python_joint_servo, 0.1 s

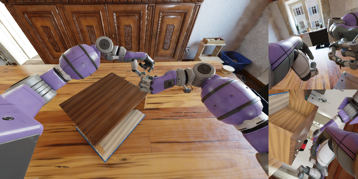R joints 85 14 -62 76 130 -67 -156, 470 170 261, 20 95 -23, -98 21 1, 0, tips 18 40 106, 19 52 108, 6 43 71, -10 41 63. L joints 67 54 -34 94 109 -55 -26, 546 167 248, 1 -56 -83, -67 61 -42, 2, tips 18 -34 106, 18 -59 108, 6 -43 74, -10 -40 66. Torso joints 431. Base. Head 28 46. Camera 158 37 555, 62 32 -72, 46 -89 0
right.servo_j([1.491, 0.246, -1.088, 1.326, 2.276, -1.168, -2.731])
right.gripper.move(0.000)
right.move_thumb(0.018, 0.040, 0.106)
right.move_index(0.019, 0.052, 0.108)
right.move_middle(0.006, 0.043, 0.071)
right.move_ring(-0.010, 0.041, 0.063)
left.servo_j([1.177, 0.937, -0.590, 1.635, 1.909, -0.957, -0.452])
left.gripper.move(0.002)
left.move_thumb(0.018, -0.034, 0.106)
left.move_index(0.018, -0.059, 0.108)
left.move_middle(0.006, -0.043, 0.074)
left.move_ring(-0.010, -0.040, 0.066)
torso.move(0.431)
base.move(0.000, 0.000, 0.000)
head.move(0.481, 0.797)

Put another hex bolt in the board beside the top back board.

right.servo_j([1.465, 0.239, -1.085, 1.304, 2.262, -1.178, -2.761])
right.move_thumb(0.017, 0.041, 0.105)
right.move_index(0.019, 0.050, 0.107)
right.move_middle(0.006, 0.044, 0.071)
left.servo_j([1.178, 0.937, -0.590, 1.637, 1.908, -0.956, -0.450])
